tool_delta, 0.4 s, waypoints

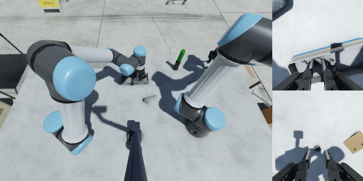R 616 782 663, 0 100 0, 19 0 -98, 35. L 25 804 527, 1 100 -3, -98 1 22, 20. Camera 845, 0 89 46, 100 0 0

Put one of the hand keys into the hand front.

L501500502499500500494
